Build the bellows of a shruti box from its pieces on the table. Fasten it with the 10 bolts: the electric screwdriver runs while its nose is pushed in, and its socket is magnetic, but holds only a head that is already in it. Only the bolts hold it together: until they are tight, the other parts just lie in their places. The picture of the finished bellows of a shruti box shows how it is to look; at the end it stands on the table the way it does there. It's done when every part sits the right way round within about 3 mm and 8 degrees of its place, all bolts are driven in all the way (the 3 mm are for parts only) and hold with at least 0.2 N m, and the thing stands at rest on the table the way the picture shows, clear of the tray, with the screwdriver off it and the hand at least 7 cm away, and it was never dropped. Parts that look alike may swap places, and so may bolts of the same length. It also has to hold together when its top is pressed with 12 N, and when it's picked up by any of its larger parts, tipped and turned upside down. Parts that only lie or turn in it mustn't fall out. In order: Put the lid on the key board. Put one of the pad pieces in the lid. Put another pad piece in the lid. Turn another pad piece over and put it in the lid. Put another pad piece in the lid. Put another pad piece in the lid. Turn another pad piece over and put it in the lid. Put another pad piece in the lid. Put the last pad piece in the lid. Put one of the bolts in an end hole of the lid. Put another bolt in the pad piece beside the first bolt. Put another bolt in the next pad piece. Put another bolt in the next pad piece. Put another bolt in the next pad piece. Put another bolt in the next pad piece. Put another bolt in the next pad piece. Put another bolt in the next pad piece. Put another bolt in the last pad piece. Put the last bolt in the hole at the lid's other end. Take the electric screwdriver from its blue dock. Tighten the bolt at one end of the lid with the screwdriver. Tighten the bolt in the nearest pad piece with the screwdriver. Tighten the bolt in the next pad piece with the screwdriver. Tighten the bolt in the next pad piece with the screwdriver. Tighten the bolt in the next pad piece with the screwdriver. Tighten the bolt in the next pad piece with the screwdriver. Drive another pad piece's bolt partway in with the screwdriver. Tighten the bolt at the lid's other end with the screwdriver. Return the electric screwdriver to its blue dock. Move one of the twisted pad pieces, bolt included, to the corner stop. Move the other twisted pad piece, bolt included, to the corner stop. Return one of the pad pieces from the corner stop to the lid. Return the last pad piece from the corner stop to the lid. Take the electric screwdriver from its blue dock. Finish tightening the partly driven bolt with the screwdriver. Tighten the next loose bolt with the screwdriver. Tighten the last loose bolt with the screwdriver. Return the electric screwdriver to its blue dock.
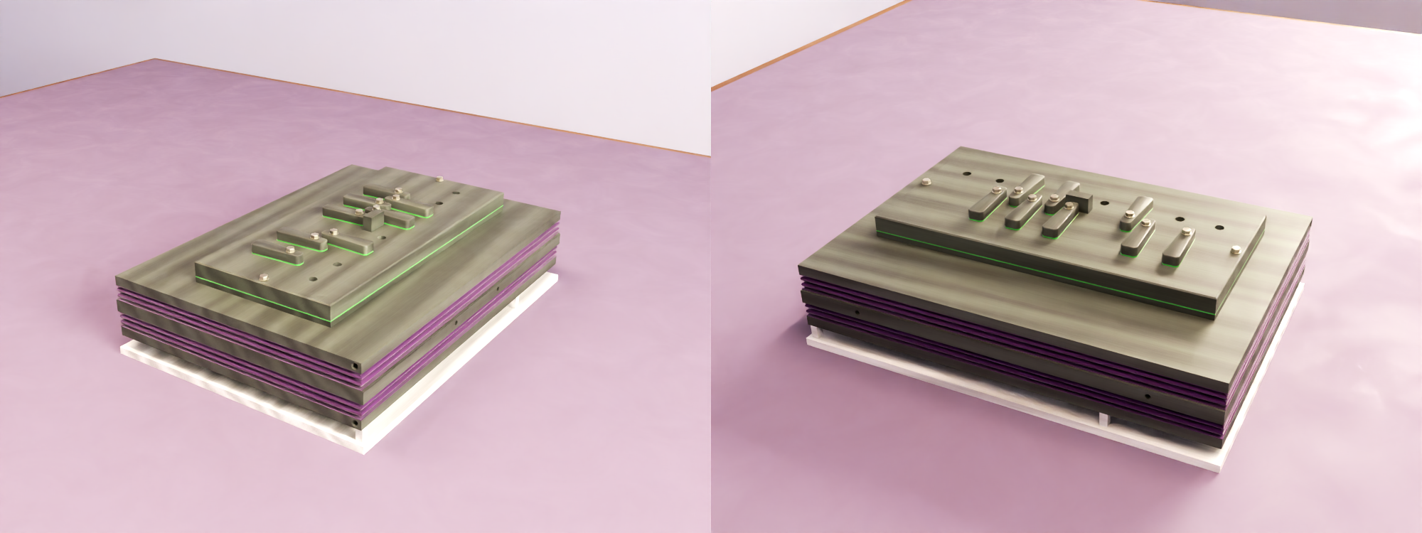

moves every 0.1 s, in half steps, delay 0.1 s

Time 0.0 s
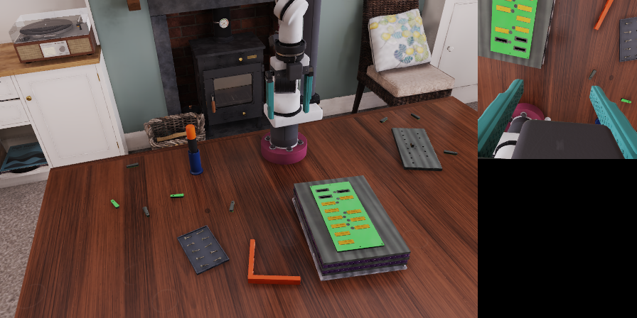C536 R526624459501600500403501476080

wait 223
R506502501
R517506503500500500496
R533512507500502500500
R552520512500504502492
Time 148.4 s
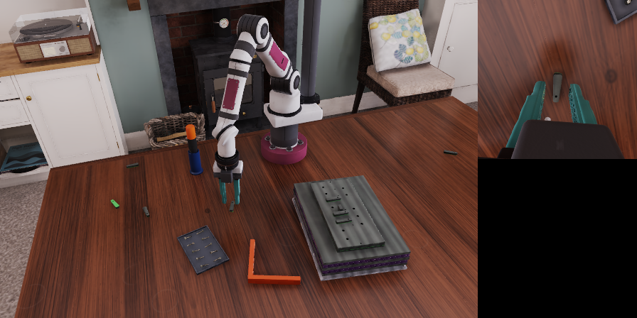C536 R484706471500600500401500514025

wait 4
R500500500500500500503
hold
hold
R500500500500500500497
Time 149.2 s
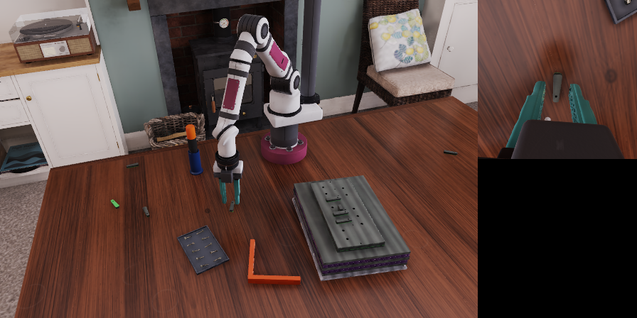C536 R484706471500600500401500514028

hold
hold
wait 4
R500500500500500500503
hold
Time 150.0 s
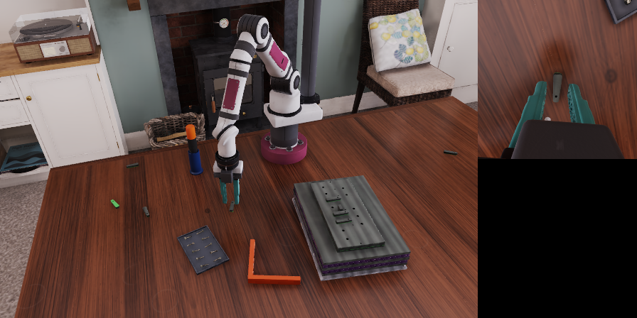C536 R484706471500600500401500514027

hold
R500500500500500500497
hold
R500500500500500500497
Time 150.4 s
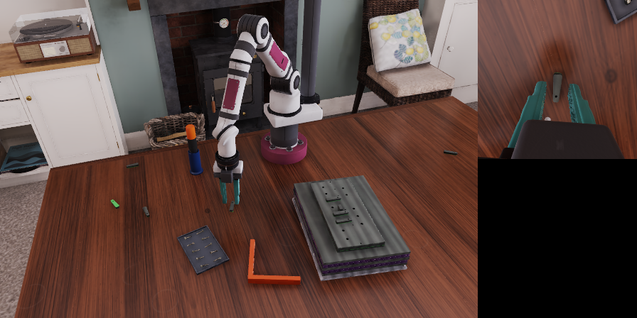C536 R484706471500600500401500514025

hold
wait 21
R500502500
R500506500
R500510500
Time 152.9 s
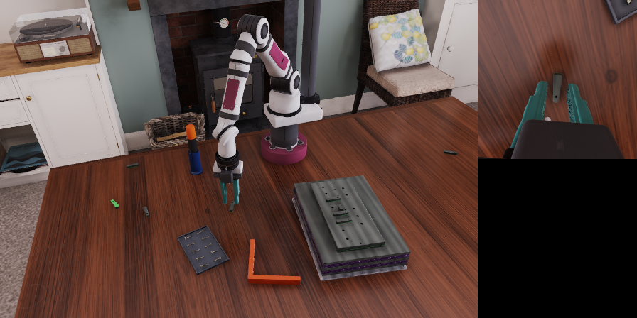C536 R484707471500600500401500514023

R500516500
R500520500500498500500
R502522500
R502518500
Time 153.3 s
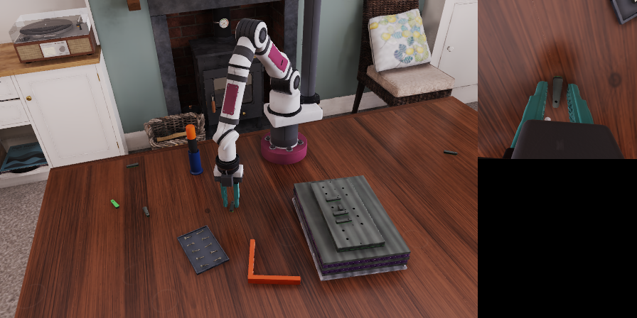C536 R485711471500600500401500513023

R500514500
R500510500
R500506500
hold
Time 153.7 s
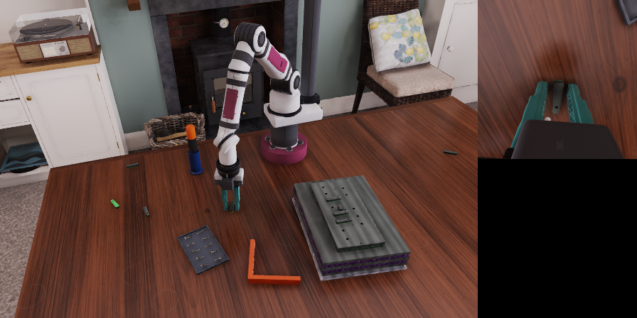C536 R485713471500600500401500513023

hold
R500500500500500500496
hold
hold
R500500500500500500496
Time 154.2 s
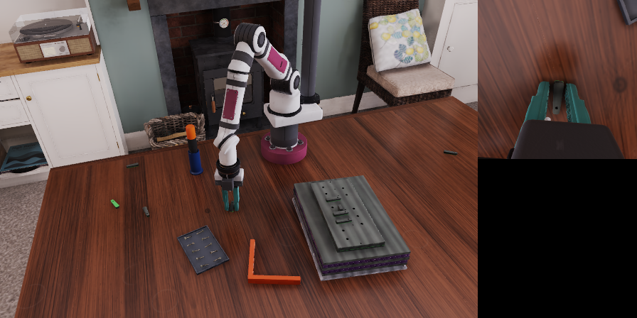C536 R484713471500600500401500513019

hold
R500500500500500500496
hold
R500500500500500500497
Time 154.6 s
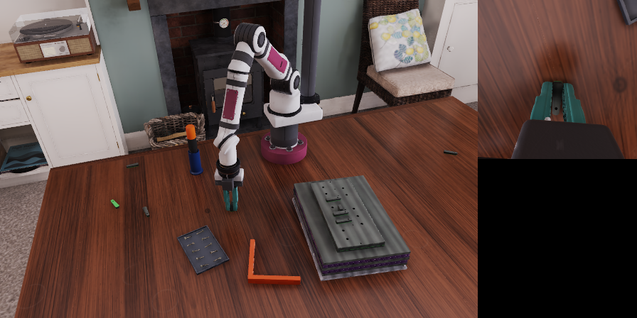C536 R485713471500600500401500513012

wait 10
R500498500
R498492500
R504480497500496500500
R513468492500490500500
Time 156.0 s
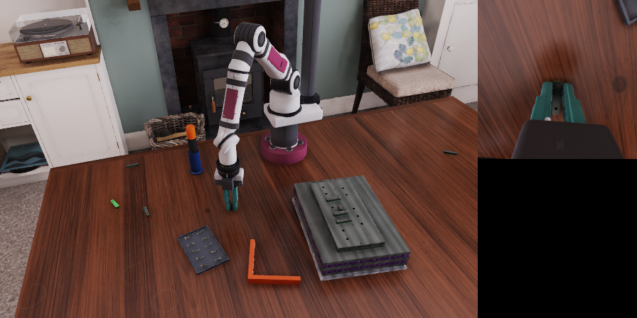C536 R485711470500600500401500512011

R523458480500482500500
R538448468502472500500
R552444459502462500500
R565446451500454498500
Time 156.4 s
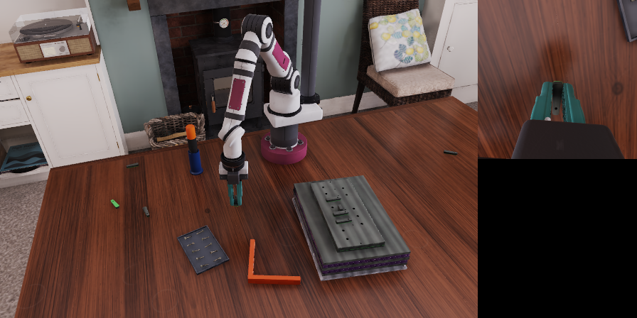C536 R491702466499600500400499496011

R575450448500448498500
R577452448500446498500
R579452449500446498500
R586454452502446498500
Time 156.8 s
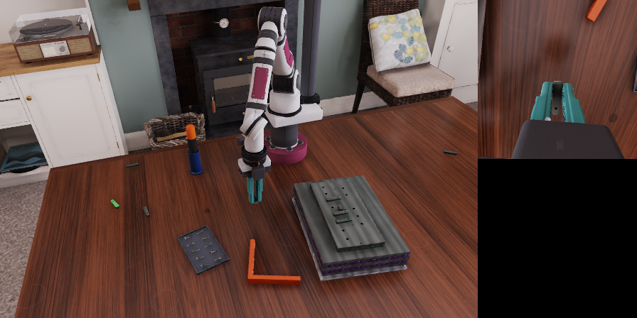C536 R507691455499600500409499459011

R590460452502446498500
R593466449500446498500
R598474450500444498500
R598482454500444498500
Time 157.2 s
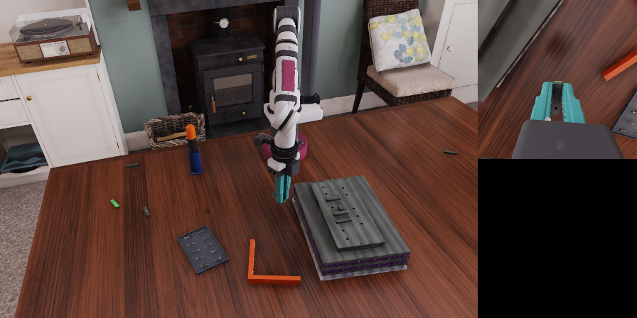C536 R527682445498600501433500426011

R601488458499444496500
R604494464499444496500
R606500467499444496500
R609508469497446496500
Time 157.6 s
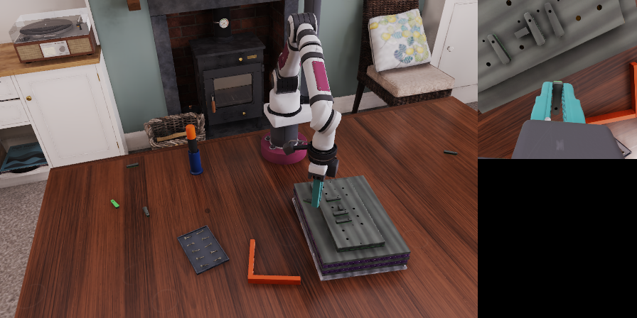C536 R551680436499600501474501403011

R601514472497450496500
R587520476500456498500
R566524482500464498500
R545526489497476496500
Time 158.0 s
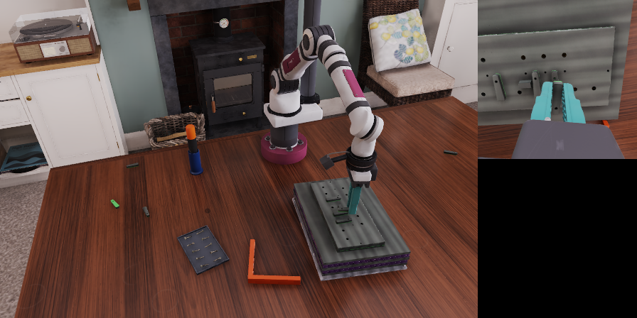C536 R570684431498600501507501400011

R526524496497486496500
R508520497
R500514500
R500506500
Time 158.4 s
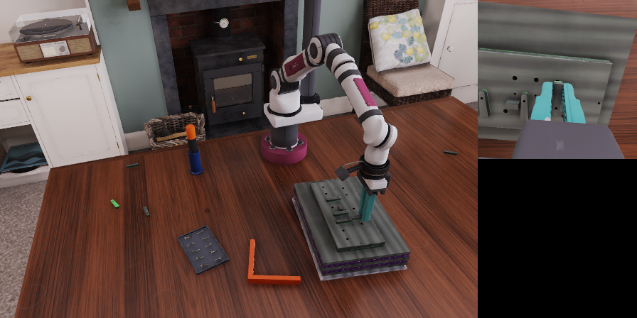C536 R573688431500600500513500401011

hold
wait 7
R500502500
R498506498500502500500
R500510498
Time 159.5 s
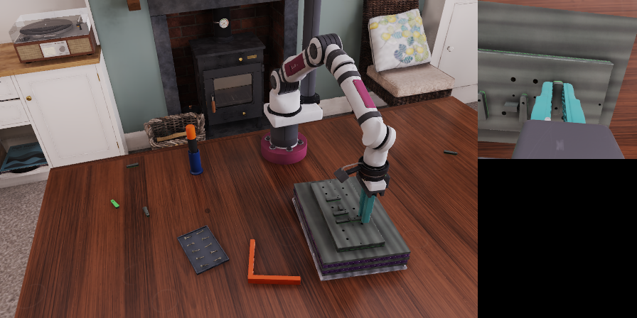C536 R573688431500600500512500401011

R500512500500504500500
R500512502
R498512502500504500500
R498510500
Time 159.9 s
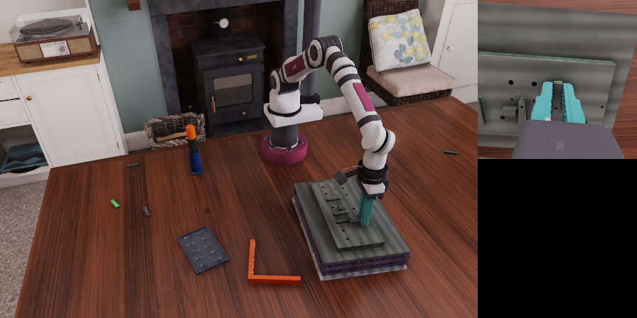C536 R573691431500600500510500400011

R498506500
R500502500
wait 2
R500502500
hold
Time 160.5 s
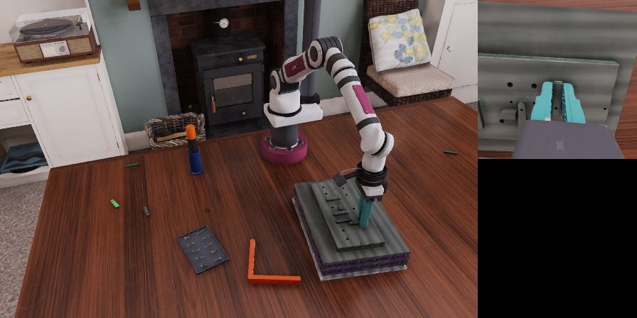C536 R572692431500600500509500400011

R500500500
hold
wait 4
R500500500500500500506
hold
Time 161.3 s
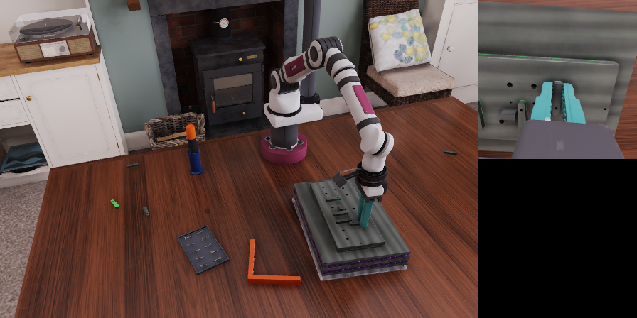C536 R572692431500600500509500400011

hold
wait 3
R500498500
R502492500
R502484500
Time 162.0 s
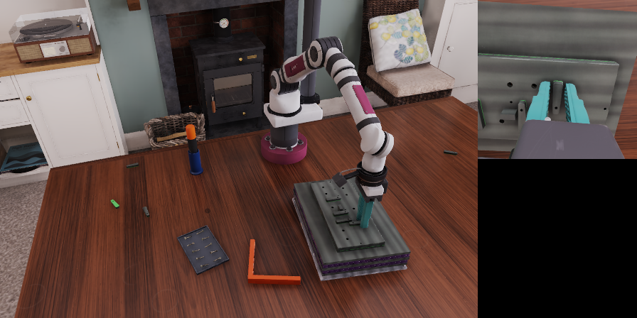C536 R573692431500600500509500400017

R500476498
R498474498
R498478500
R498486502
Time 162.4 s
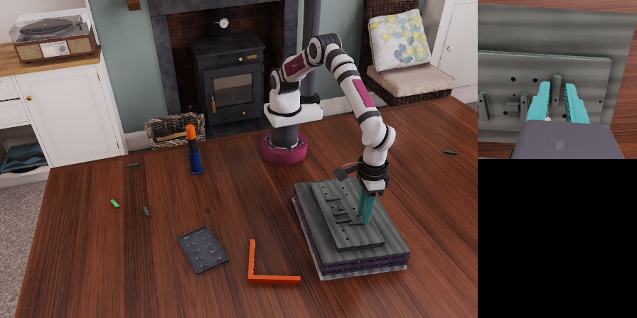C536 R572686431500600500509500400017

R500494502
hold
hold
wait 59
R496496499500502500500
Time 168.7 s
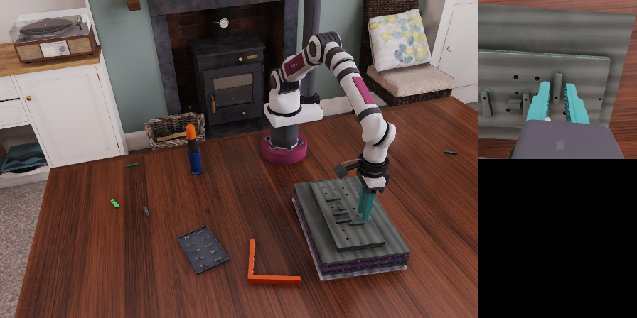C536 R572686431500600500509500400017

R490494498500508500500
R474492492500522500500
R455490485500536500500
R436490478500550500500
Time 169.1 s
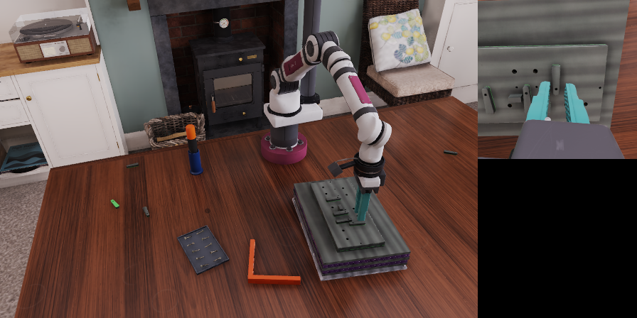C536 R567684429500600500493500400017

R421492472500562500500
R413492471500568502500
R409492476500572502505
R404496482500572502500
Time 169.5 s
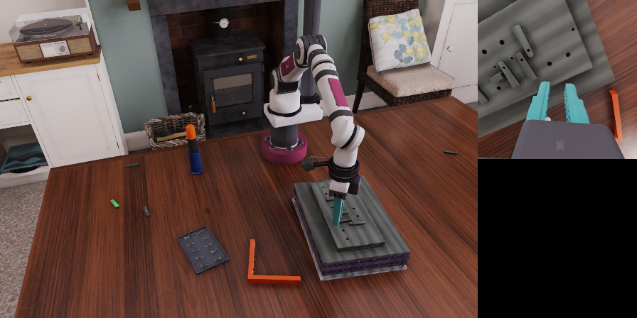C536 R546682422501600501440501420022

R403500485500572502500
R399500489500572502497
R398500494498572500500
R398502498498572502500
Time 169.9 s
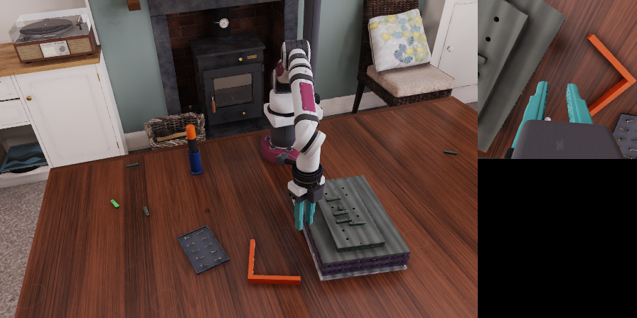C536 R527682420501600500410501456019

R399504502500572502500
R400504505500572502500
R398504510500572502500
R399508514500572502500
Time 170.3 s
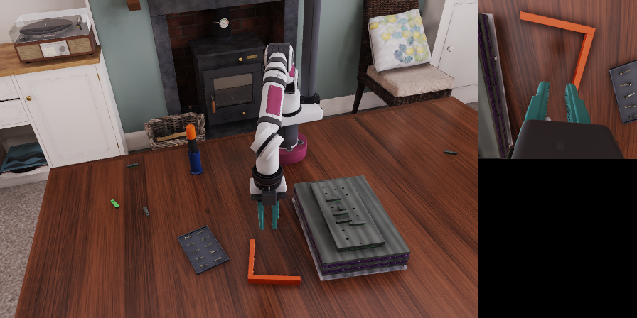C536 R504683421501600500401501510019

R401512517500572502504
R402510521498572502500
R403512525498572502500
R401514529500572502500
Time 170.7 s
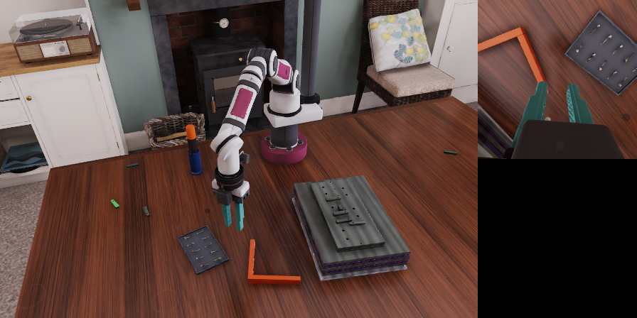C536 R483685425501600500421501561023

R402514533500572502500
R403516541500572502500
R406516547500572502500
R411518550500572500503
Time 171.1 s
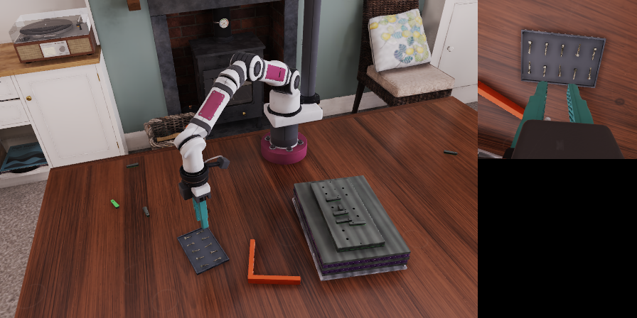C536 R461689434501600500464500593023

R413520550500572500500
R411522554500572502500
R414524558500570502497
R418522561500570502500
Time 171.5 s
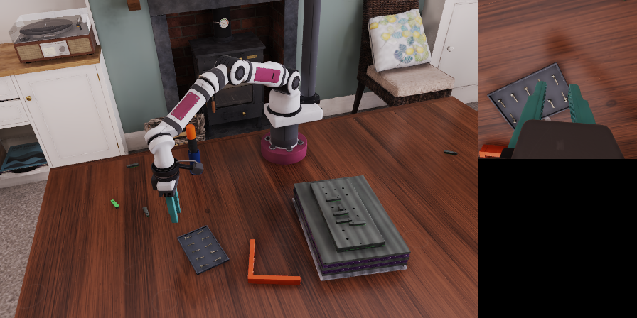C536 R440694448501600499525500597024

R423522565500570502500
R424522569500570502500
R426524570500570502500
R434526569500566502500
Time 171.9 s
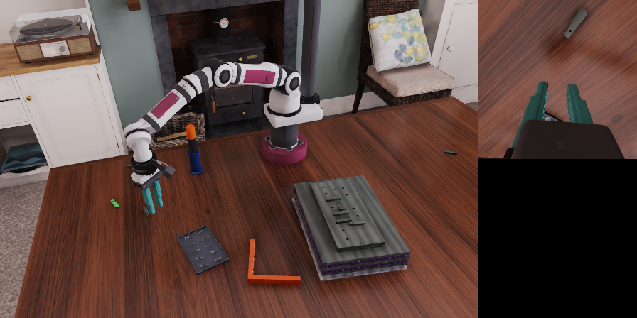C536 R425698461500600499566500575022

R442528568502558502500
R456524555502546502500
R472522539500532502500
R485520521500518502500
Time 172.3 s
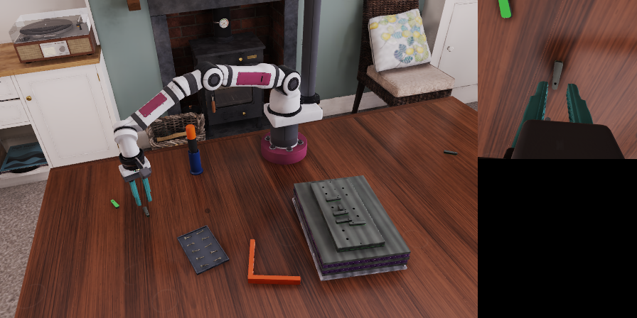C536 R415704473500600500588500547022

R495516507
hold
R500502500
hold
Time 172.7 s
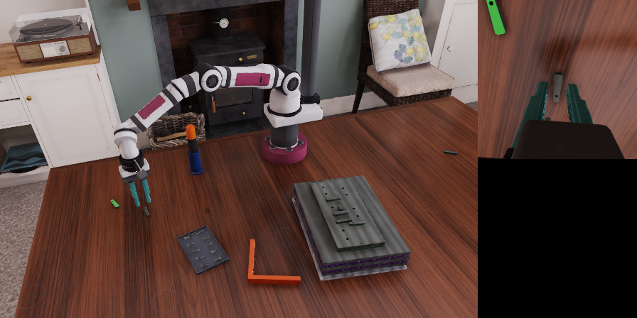C536 R415706474499600500589501545022

hold
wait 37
R500504500
R500510500
R500514500
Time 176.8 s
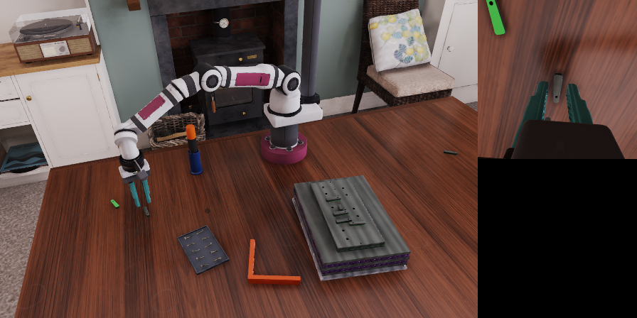C536 R415707474499600500589501545022

R502518500
R502522500
R502524500
R502518502
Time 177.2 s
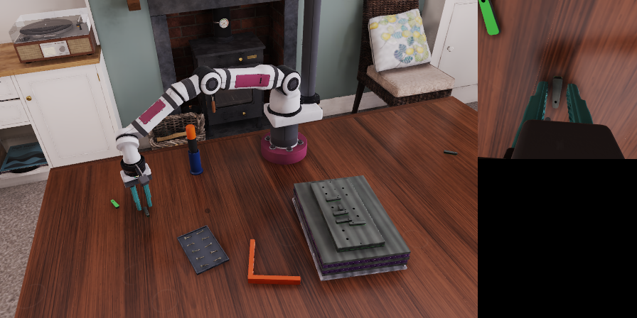C536 R415712474500600500589500545022

R502512502
R500506500
R498504500
hold
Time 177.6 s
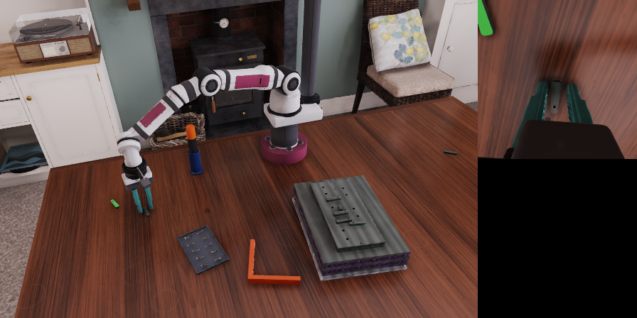C536 R415713474499600500589501545022

hold
R500500500500500500496
hold
hold
R500500500500500500496
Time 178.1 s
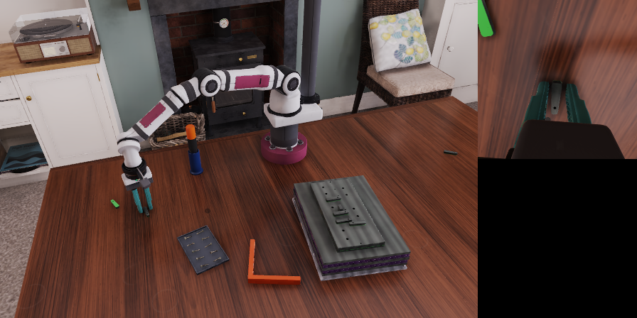C536 R415713474499600500589501545018

hold
R500500500500500500496
hold
R500500500500500500497
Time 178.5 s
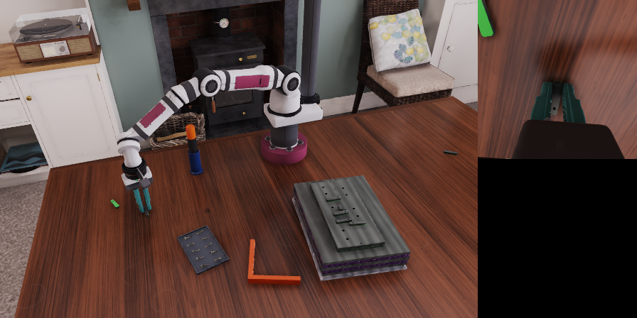C536 R415713474499600500589501545012

hold
hold
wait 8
R500496500
R500490500
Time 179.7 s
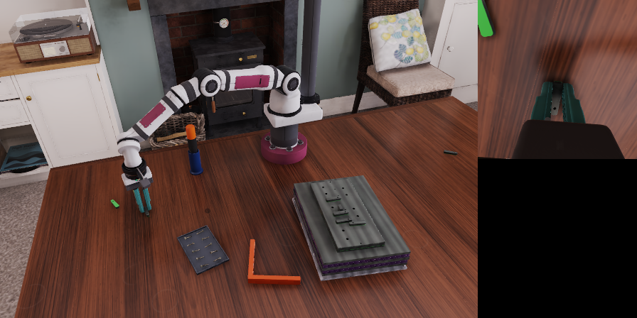C536 R415713474499600500589501545011

R505480495500496500500
R512470486500488500500
R526466474500476500500
R541466461500464500500
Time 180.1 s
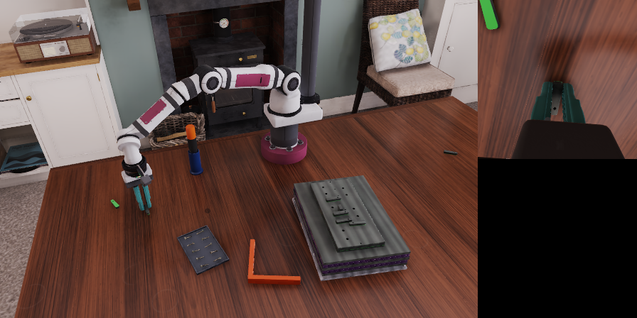C536 R417708472499600500586501551011

R555464447500452498500
R567466437502444498500
R575470434502438498500
R579470435500436498500
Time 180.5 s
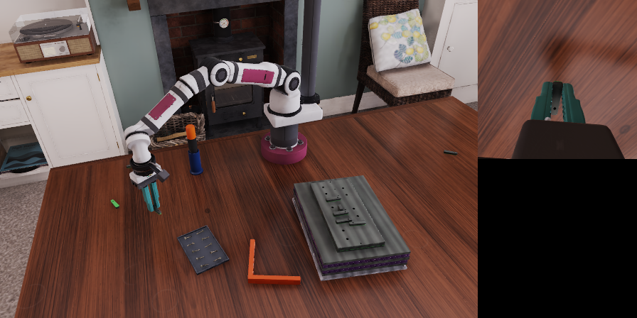C536 R430701460499600500561500579011

R580470443500436498500
R581470449500434498500
R584474453500434498500
R586476456500434498500
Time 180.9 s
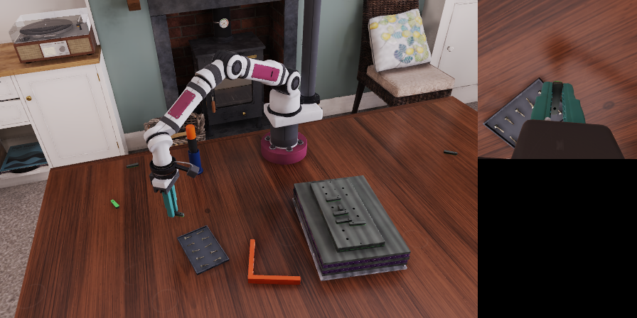C536 R447694448499600500517500599011

R591476460500434498500
R596476465502432498500
R597478471502430498500
R597478475500432498500
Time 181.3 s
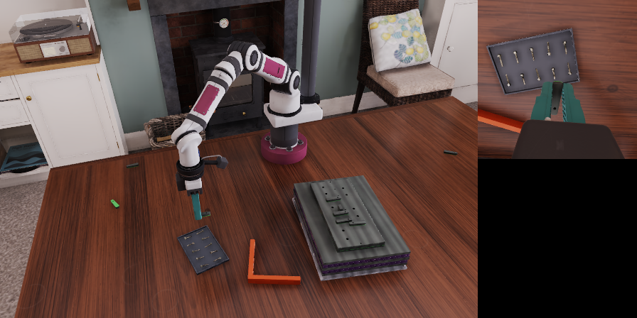C536 R470689439499600500460500592011

R598480479500432498500
R600482480502430498500
R599486485502430498500
R601490488500430498500
